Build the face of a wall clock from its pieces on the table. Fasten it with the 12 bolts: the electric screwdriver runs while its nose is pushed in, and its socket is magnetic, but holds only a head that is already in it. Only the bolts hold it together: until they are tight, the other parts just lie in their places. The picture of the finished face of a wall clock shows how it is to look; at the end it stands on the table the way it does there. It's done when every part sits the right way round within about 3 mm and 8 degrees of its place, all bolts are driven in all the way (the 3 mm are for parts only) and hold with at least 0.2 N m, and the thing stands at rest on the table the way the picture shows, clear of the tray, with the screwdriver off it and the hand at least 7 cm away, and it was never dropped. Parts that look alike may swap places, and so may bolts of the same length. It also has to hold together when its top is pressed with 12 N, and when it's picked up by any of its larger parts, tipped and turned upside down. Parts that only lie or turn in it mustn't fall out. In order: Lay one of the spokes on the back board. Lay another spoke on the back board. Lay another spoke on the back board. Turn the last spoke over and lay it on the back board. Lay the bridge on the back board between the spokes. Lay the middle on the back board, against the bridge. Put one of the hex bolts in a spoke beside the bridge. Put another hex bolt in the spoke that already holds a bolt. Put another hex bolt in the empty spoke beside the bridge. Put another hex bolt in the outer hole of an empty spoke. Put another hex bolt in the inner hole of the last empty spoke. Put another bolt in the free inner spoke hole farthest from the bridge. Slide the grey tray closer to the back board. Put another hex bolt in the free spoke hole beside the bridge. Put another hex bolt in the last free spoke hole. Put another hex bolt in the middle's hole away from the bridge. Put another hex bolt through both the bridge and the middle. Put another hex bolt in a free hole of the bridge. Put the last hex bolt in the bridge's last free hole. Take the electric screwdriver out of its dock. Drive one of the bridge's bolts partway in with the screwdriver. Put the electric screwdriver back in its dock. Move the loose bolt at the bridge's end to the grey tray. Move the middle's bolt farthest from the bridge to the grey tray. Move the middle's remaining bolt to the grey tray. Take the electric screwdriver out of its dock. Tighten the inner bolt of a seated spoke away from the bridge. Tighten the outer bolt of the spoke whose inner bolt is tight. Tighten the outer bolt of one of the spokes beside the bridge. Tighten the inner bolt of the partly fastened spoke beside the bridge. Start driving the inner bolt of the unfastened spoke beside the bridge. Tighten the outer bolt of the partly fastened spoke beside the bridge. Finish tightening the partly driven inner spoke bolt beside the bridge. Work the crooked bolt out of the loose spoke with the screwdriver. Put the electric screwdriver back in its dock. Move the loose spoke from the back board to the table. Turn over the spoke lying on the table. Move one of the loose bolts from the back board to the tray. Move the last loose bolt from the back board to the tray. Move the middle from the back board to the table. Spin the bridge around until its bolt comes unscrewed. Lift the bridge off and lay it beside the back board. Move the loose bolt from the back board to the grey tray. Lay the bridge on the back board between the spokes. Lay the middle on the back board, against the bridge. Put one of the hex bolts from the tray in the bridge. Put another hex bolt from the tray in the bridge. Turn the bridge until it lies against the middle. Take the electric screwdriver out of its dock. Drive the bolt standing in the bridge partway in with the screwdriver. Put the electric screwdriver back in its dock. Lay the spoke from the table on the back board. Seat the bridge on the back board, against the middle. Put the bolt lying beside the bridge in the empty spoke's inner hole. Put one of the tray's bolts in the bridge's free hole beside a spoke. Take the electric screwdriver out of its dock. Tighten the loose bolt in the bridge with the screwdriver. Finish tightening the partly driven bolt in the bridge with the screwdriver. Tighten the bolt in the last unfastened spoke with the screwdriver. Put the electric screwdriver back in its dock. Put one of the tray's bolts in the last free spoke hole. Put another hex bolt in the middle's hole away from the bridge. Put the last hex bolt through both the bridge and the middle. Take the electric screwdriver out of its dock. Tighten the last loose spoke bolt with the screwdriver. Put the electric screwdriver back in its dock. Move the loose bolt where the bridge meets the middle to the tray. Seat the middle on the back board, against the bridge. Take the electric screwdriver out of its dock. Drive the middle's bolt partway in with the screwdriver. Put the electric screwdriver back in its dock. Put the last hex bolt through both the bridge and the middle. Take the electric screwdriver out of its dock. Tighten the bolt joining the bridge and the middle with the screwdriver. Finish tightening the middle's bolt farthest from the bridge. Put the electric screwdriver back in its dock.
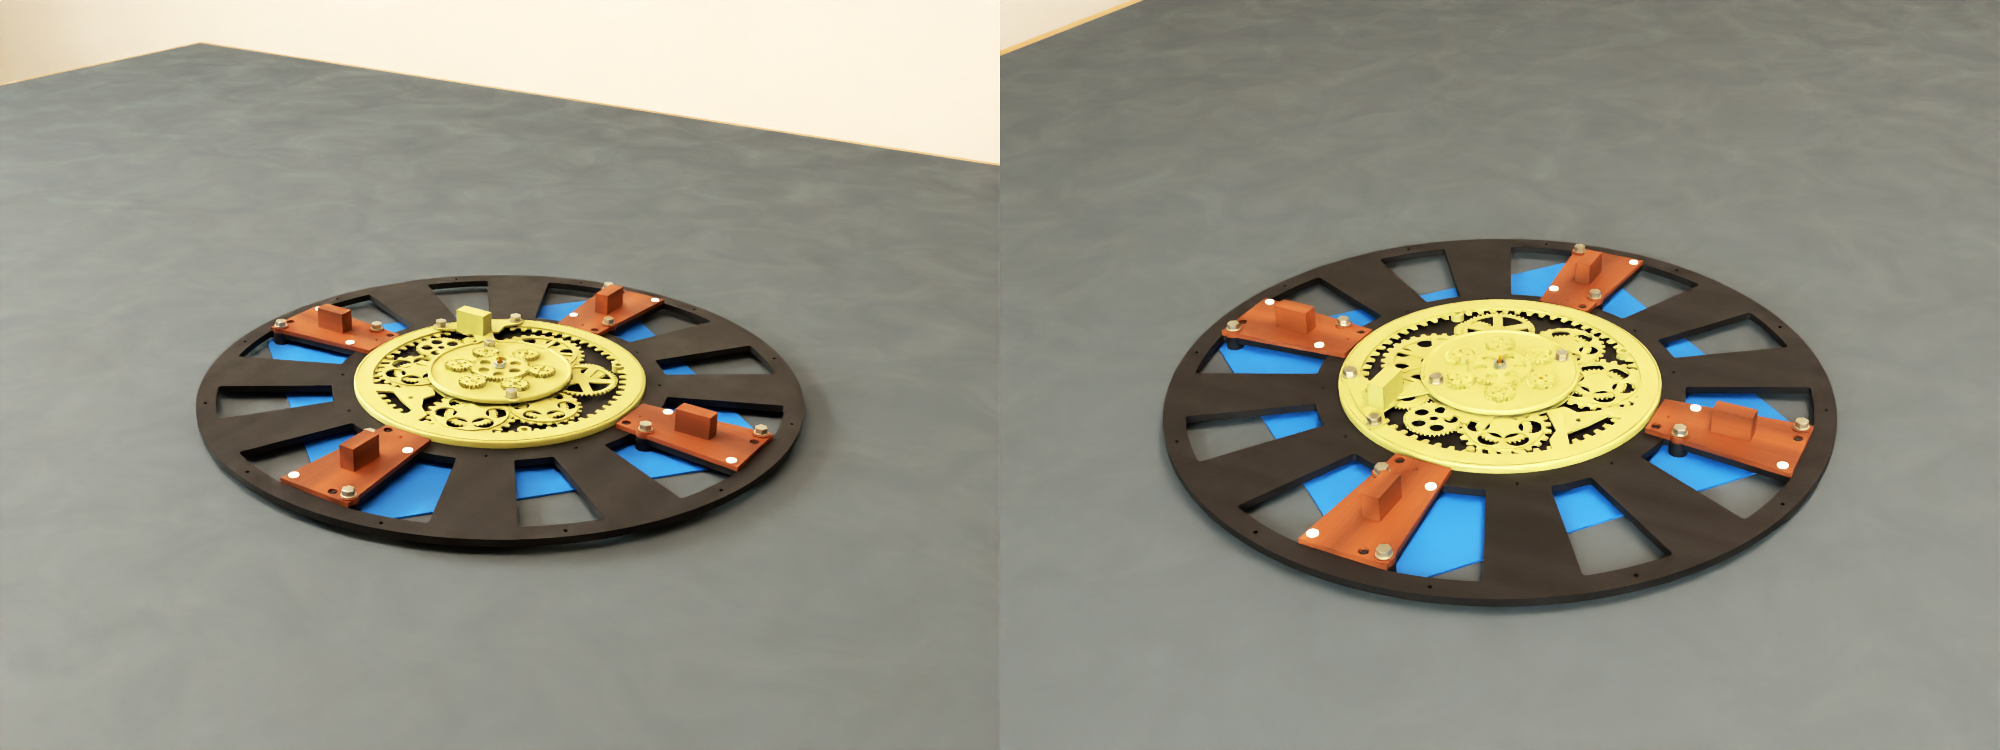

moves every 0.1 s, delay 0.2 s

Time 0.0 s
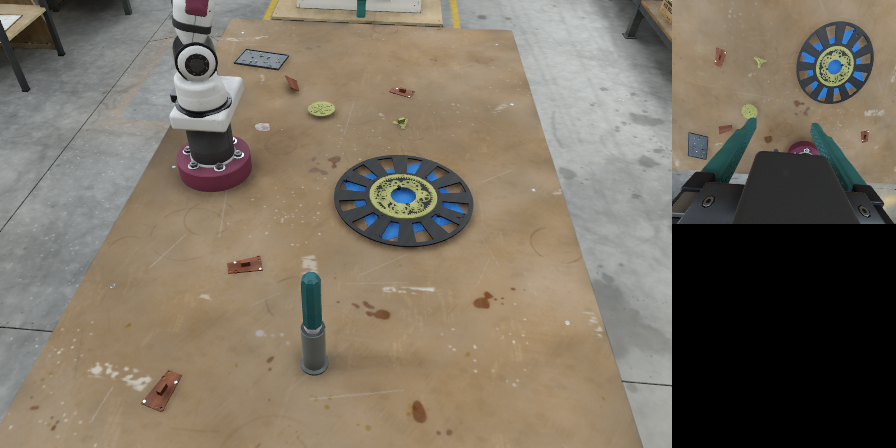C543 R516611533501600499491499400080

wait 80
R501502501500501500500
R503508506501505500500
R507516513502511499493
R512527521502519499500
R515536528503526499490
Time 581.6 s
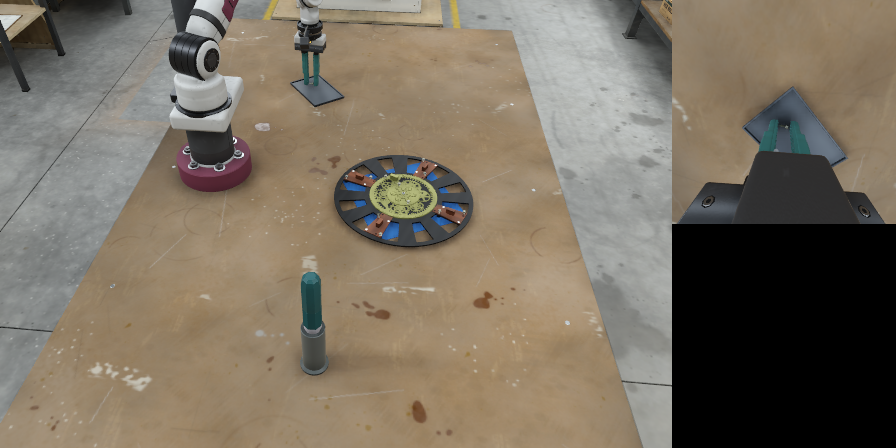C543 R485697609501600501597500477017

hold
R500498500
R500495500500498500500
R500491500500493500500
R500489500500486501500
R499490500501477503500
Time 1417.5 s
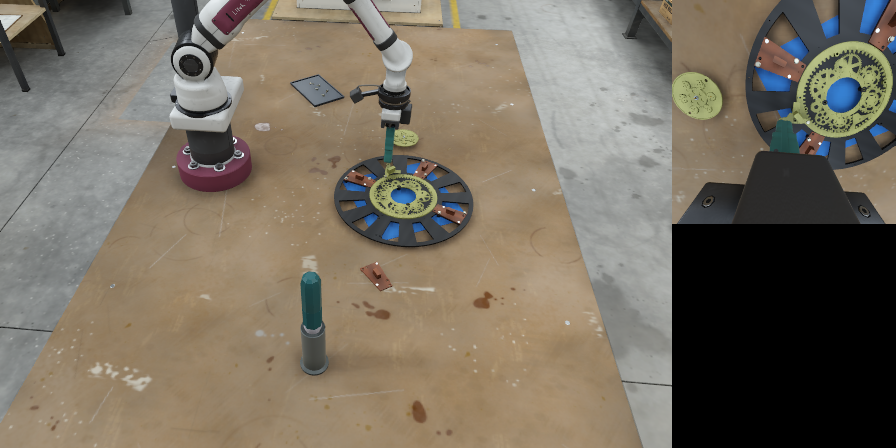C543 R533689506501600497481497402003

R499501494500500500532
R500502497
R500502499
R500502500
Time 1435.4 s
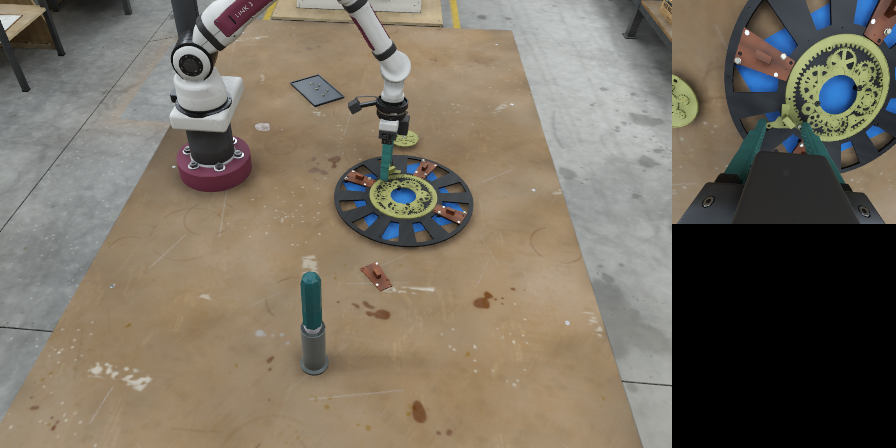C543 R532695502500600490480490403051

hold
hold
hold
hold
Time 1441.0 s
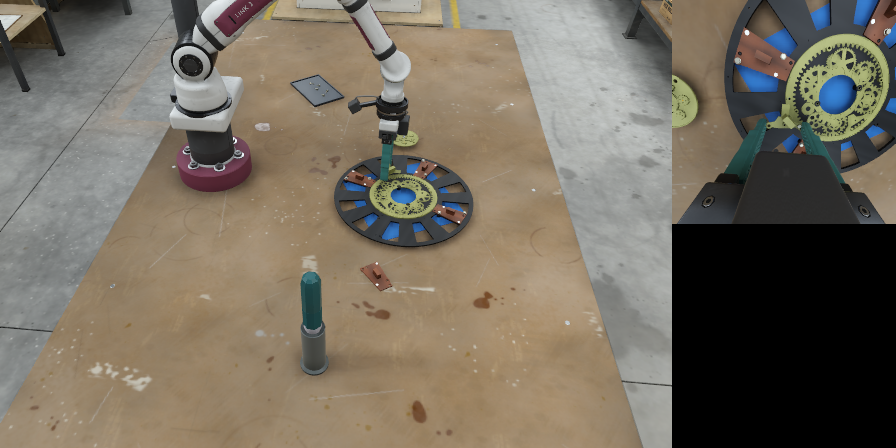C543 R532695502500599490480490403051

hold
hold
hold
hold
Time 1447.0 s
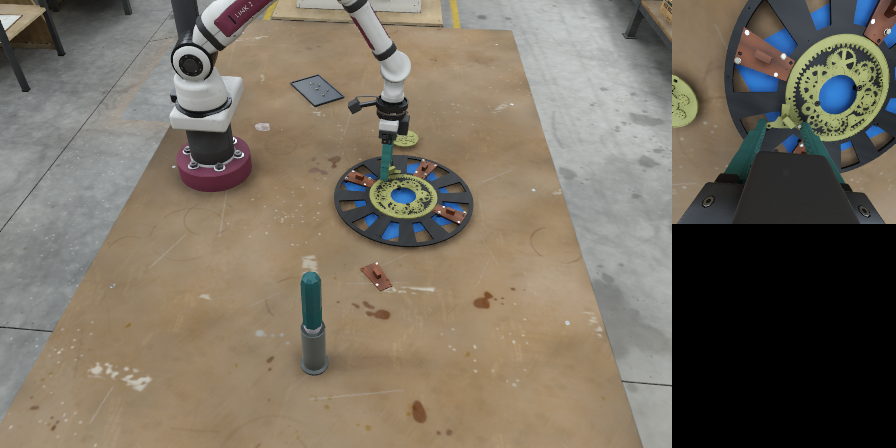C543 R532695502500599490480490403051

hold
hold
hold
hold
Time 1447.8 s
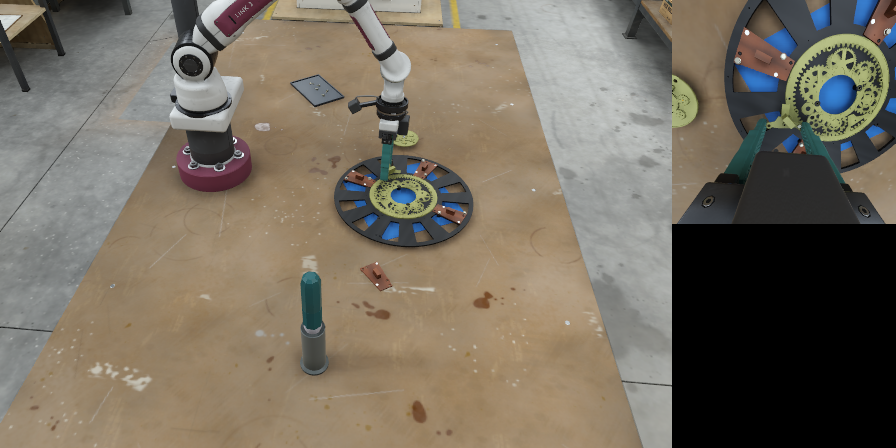C543 R532695502500599490480490403051

hold
hold
hold
hold
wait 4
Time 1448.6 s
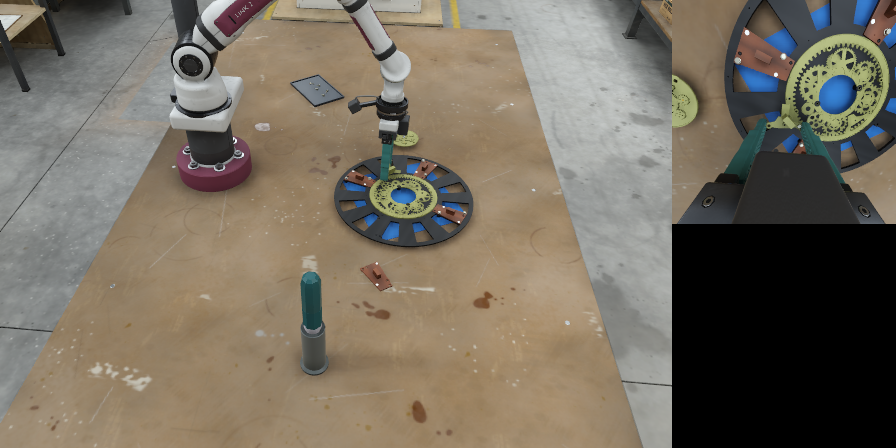C543 R532695502500599490480490403051

hold
hold
hold
hold
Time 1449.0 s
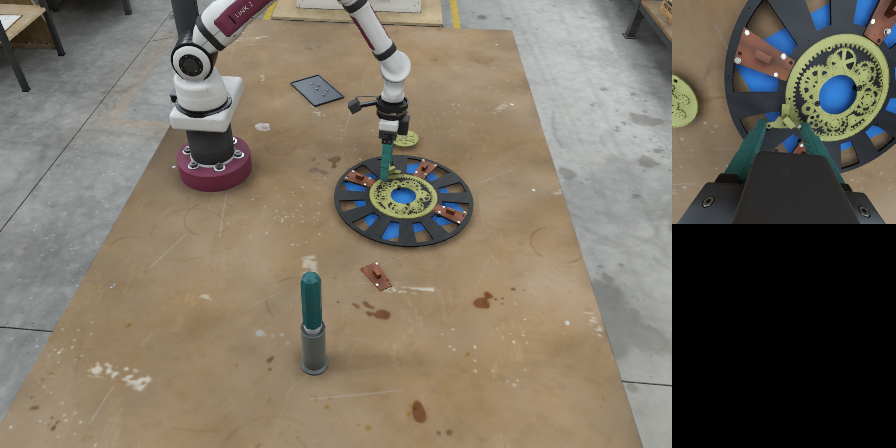C543 R532695502500599490480490403051

hold
hold
R500501500
hold
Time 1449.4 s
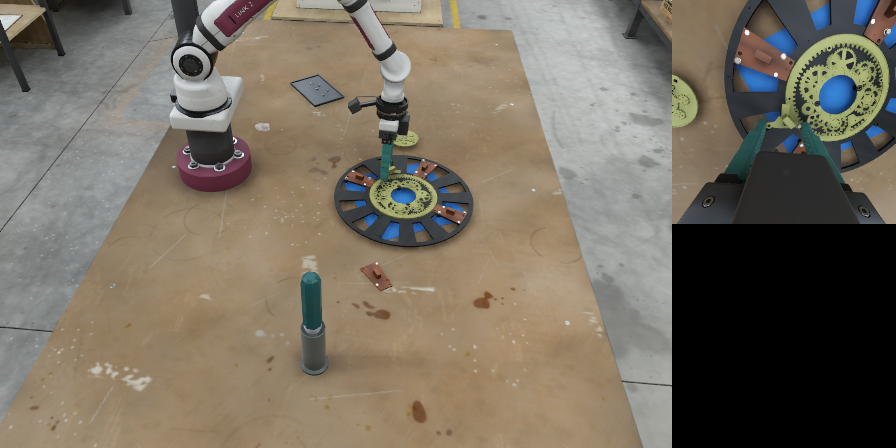C543 R532695502500599490480490403051

hold
hold
hold
hold
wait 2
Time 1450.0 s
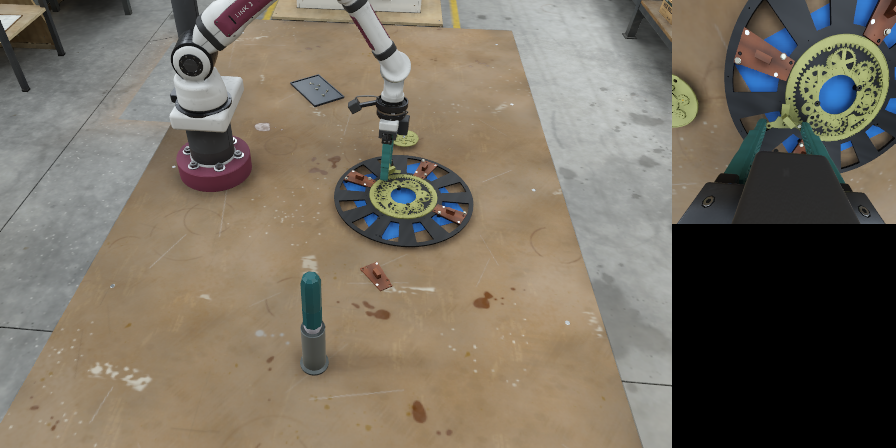C543 R532695502500599490480490403051

hold
hold
hold
hold
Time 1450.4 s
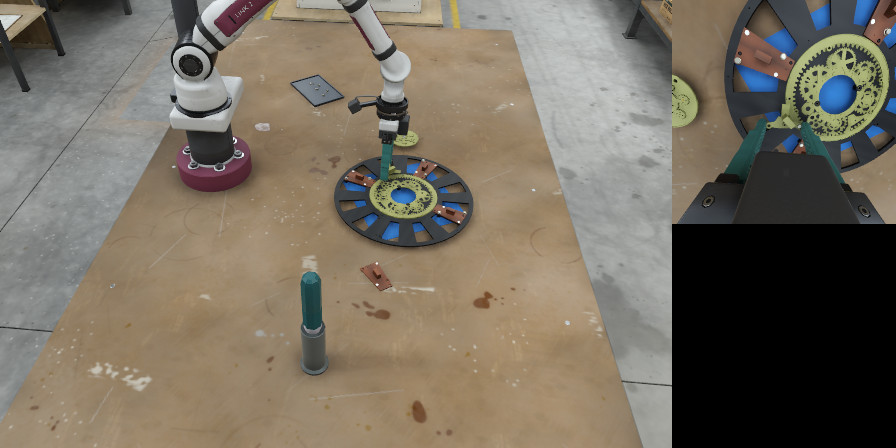C543 R532695502500599490480490403051

hold
hold
hold
hold
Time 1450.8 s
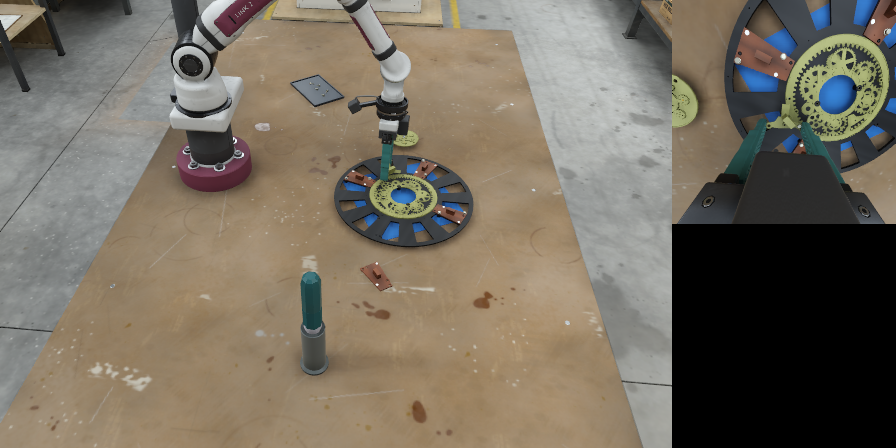C543 R532695502500599490480490403051

hold
hold
hold
hold
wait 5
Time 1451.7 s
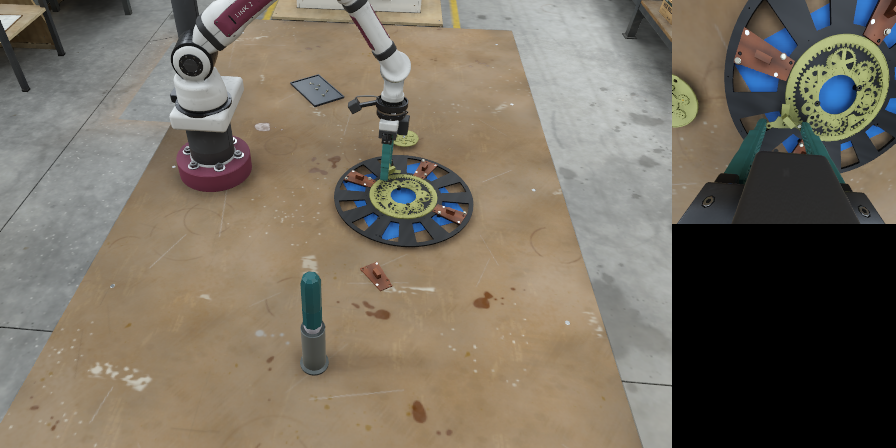C543 R532695502500599490480490403051

hold
hold
hold
hold
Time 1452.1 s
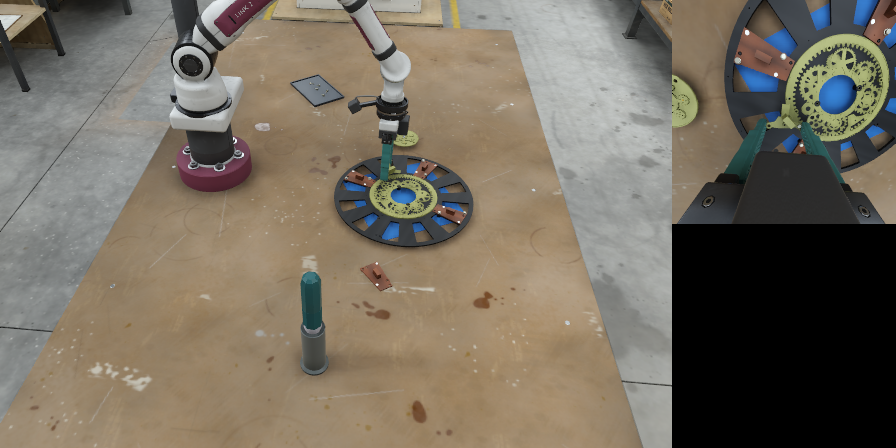C543 R532695502500599490480490403051

hold
hold
hold
hold
hold
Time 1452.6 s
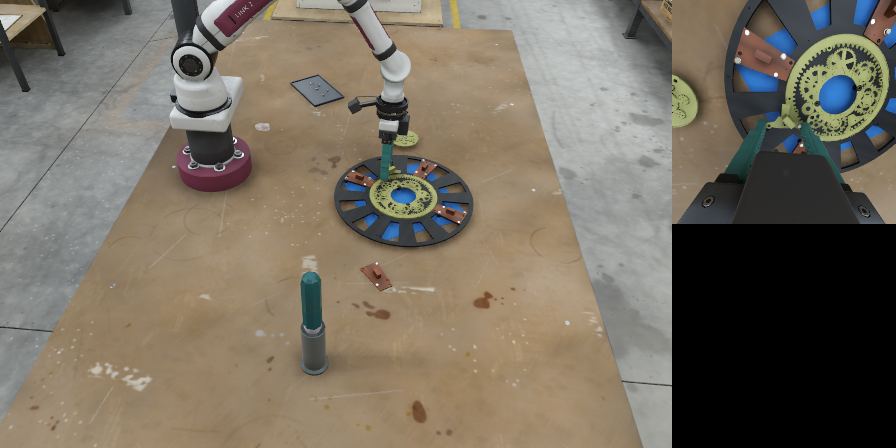C543 R532695502500599490480490403050

hold
hold
hold
hold
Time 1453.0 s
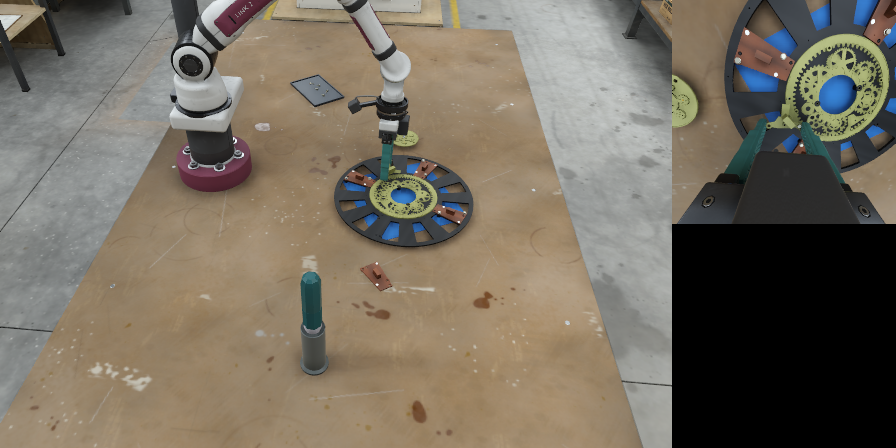C543 R532695502500599490480490403050

hold
hold
hold
hold
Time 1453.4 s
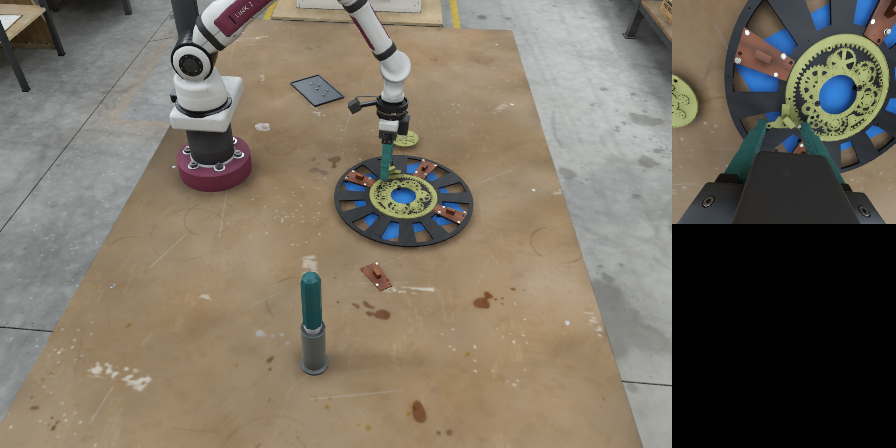C543 R532695502500599490480490403051

hold
hold
hold
hold
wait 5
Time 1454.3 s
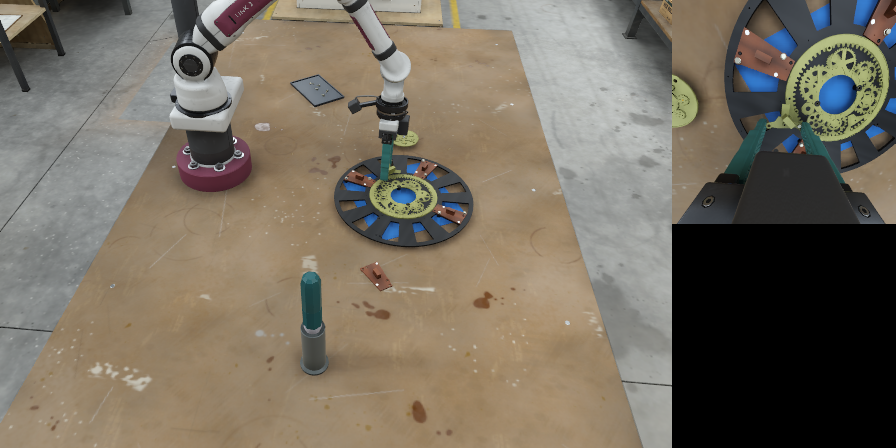C543 R532695502500599490480490403050

hold
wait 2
R500502500501500500500
R500503500
hold
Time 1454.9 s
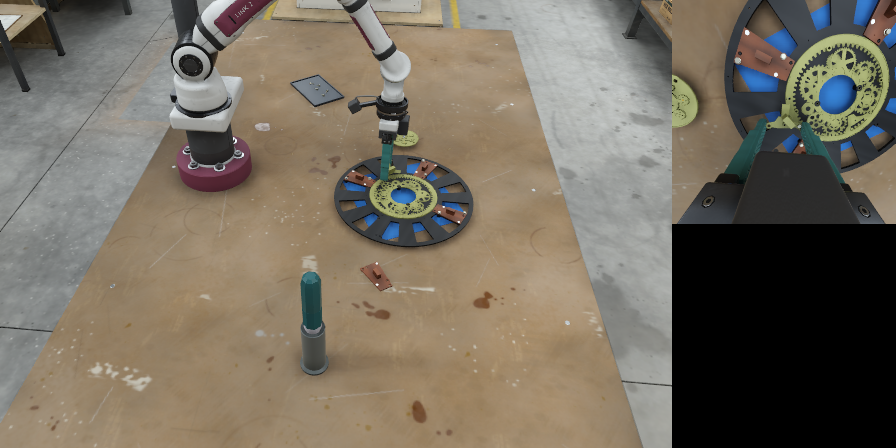C543 R532695502500599490480490403050

R500504500501499500500
R500505500502499500500
hold
R500506500502500499500
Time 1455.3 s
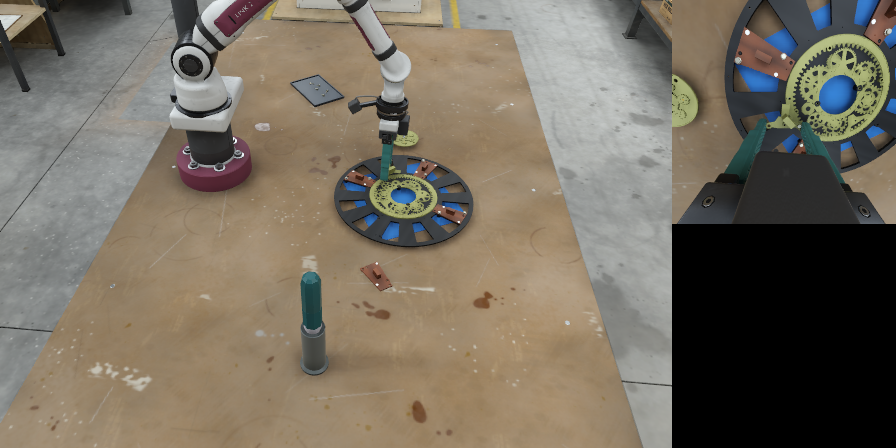C543 R532695502499600490481491402050

hold
hold
hold
hold
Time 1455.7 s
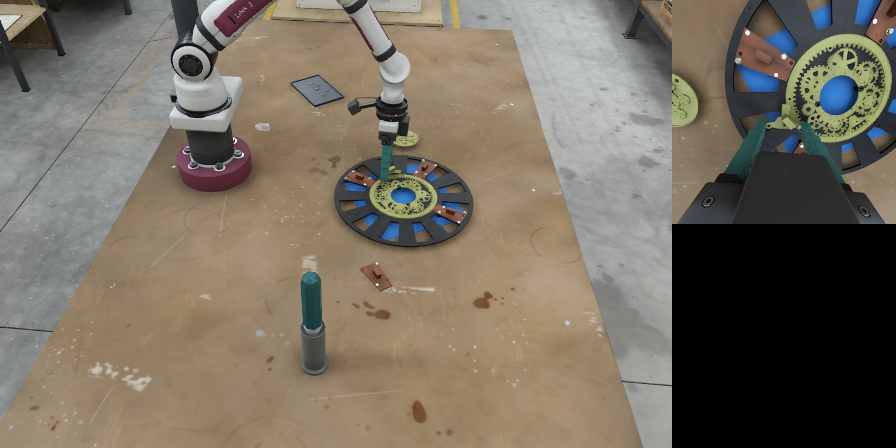C543 R532695502500600492480492402051

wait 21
R499504500503500500500
R500504500504500500500
hold
hold
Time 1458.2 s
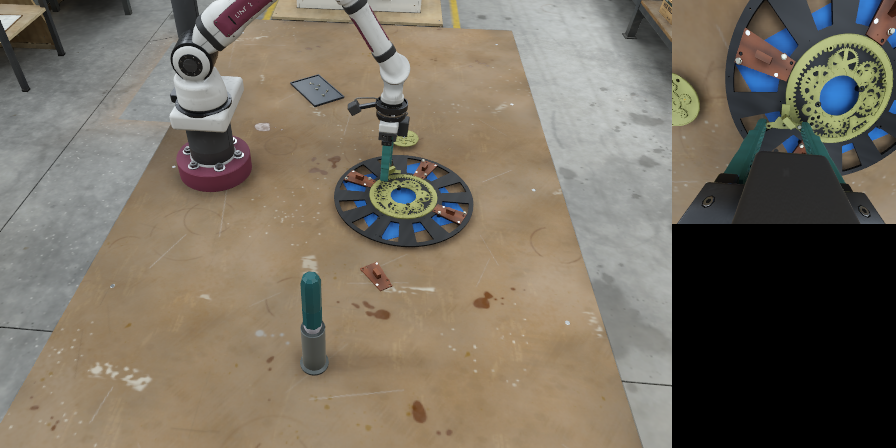C543 R532695502500600494480494402051

R499504500501500499500
hold
hold
hold
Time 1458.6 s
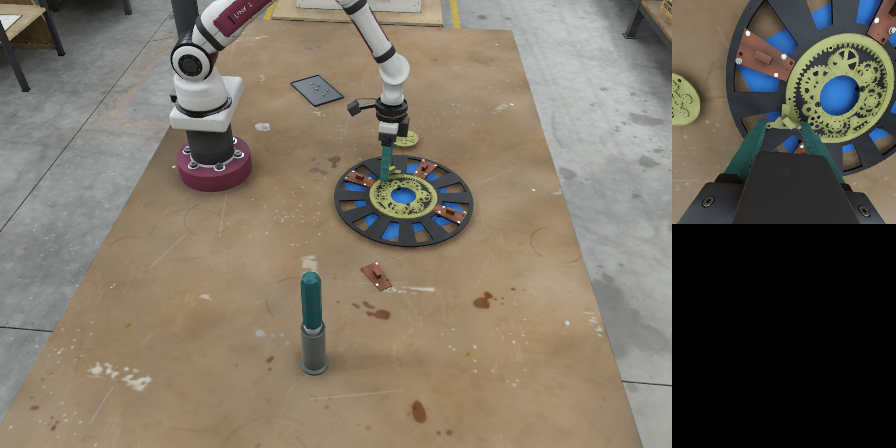C543 R532695502501600495480495402051

hold
hold
hold
hold
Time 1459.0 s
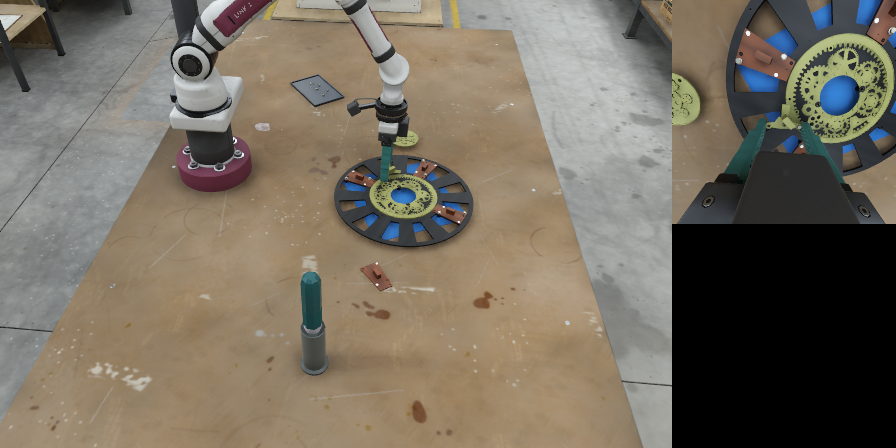C543 R532695502501600494480495402051

hold
hold
hold
hold
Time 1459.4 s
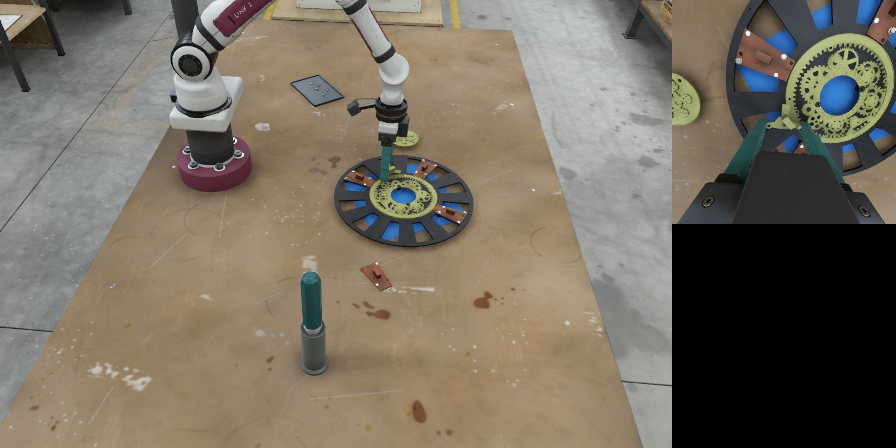C543 R532695502501600494480495402051

hold
hold
hold
hold
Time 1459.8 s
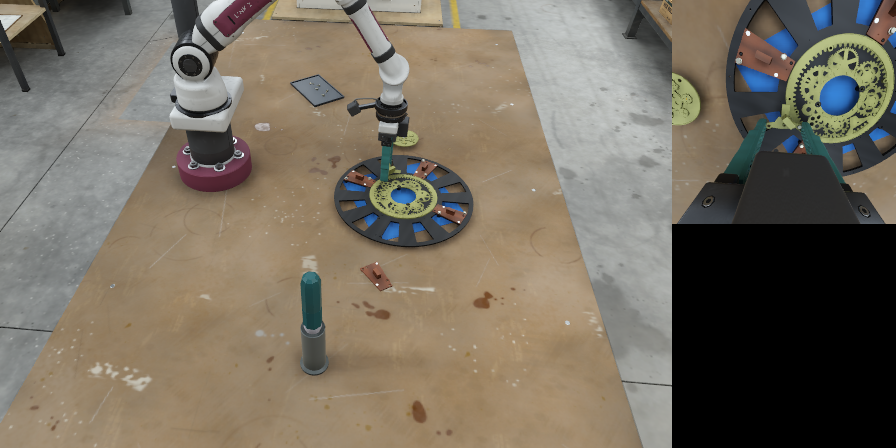C543 R532695502501600494480495402051

hold
hold
hold
hold
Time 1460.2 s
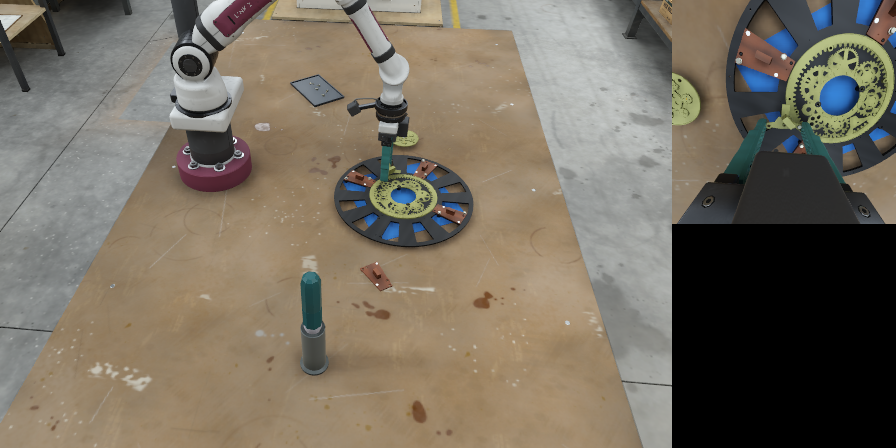C543 R532695502501600494480495402051

hold
R500504500502500500500
R499504500503500500500
R499504499503500500500
hold
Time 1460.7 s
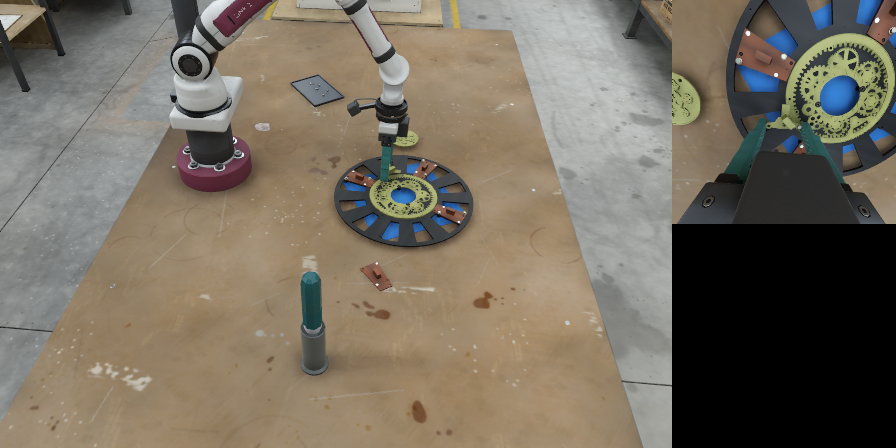C543 R532695502501600495480496402051

hold
hold
hold
hold
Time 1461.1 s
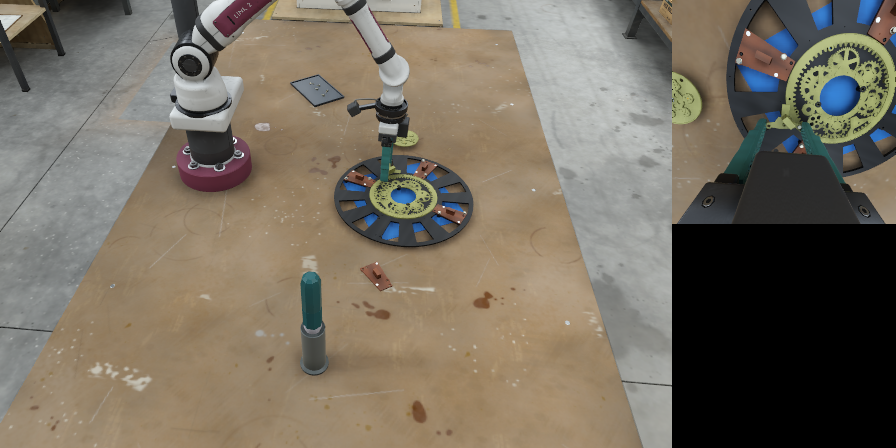C543 R532695502501600496480497402051

hold
hold
hold
hold
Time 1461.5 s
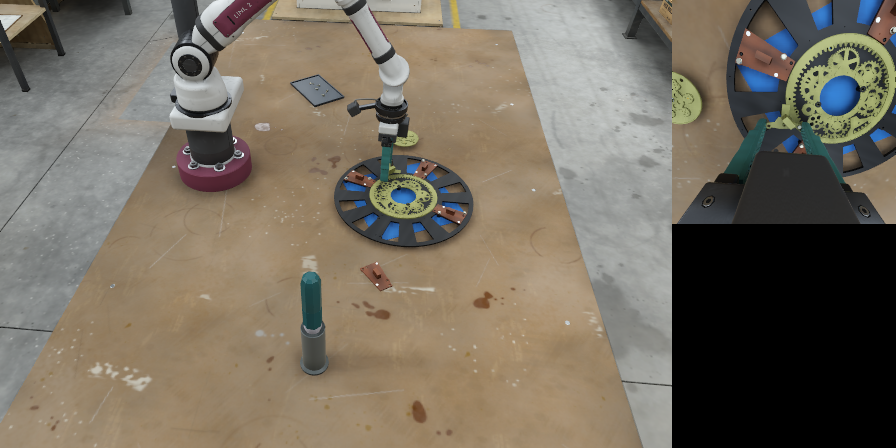C543 R532695502501600496480497402051

hold
hold
hold
hold
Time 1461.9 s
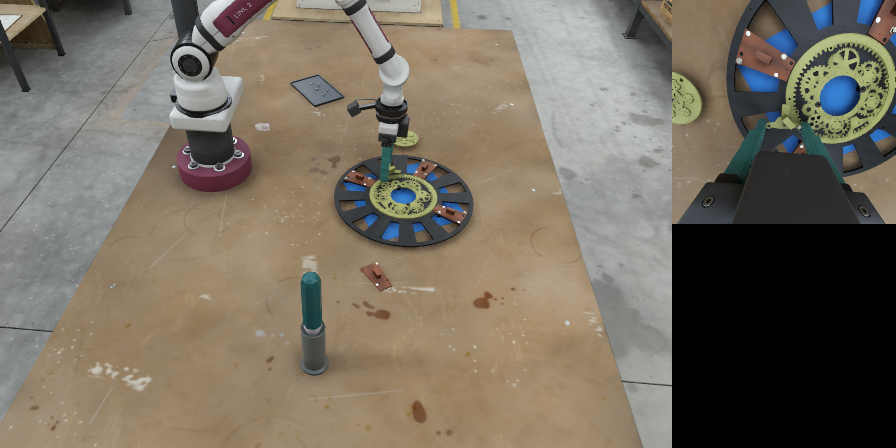C543 R532695502501600496481497402051

hold
hold
hold
hold
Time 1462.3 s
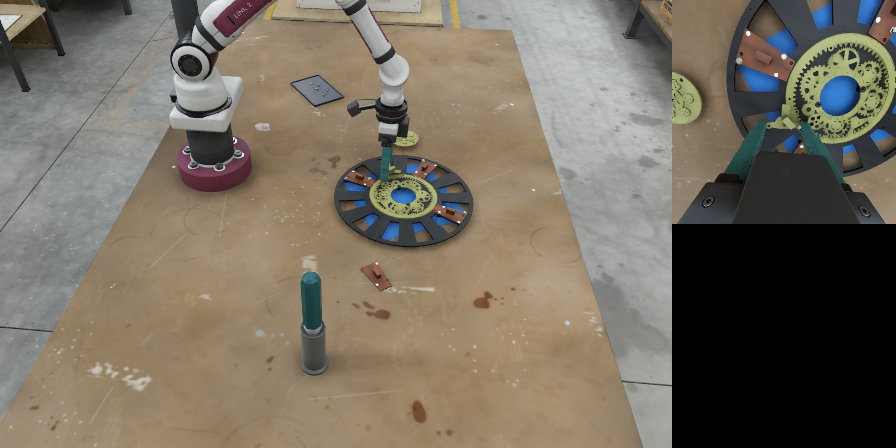C543 R532695502501600496481497402051

hold
hold
hold
hold
